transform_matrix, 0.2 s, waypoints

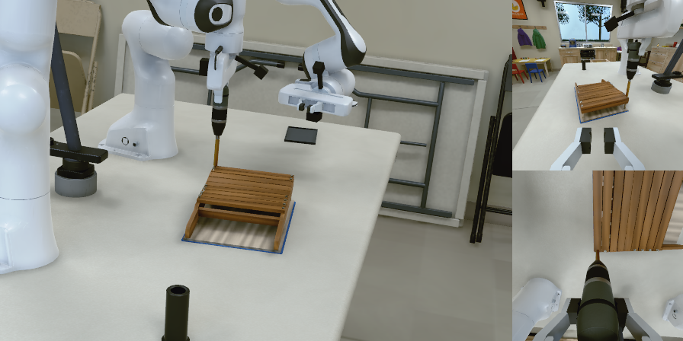R 316 120 257, 0 1 -100, 11 -99 -1, 37. L 488 343 194, -20 -98 -7, -98 20 0, 14. Camera 830 -1692 751, -21 92 -34, 97 25 8
right matrix: 0.994 0.114 -0.002 0.316 0.114 -0.993 0.005 0.120 -0.001 -0.005 -1.000 0.257; gripper: 0.037
left matrix: -0.009 -0.979 -0.203 0.488 -0.067 0.203 -0.977 0.343 0.998 0.005 -0.068 0.194; gripper: 0.014

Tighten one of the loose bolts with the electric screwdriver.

right matrix: 0.994 0.113 0.003 0.316 0.113 -0.994 0.003 0.120 0.003 -0.002 -1.000 0.255; gripper: 0.001
left matrix: -0.006 -0.979 -0.204 0.488 -0.069 0.203 -0.977 0.343 0.998 0.008 -0.069 0.194
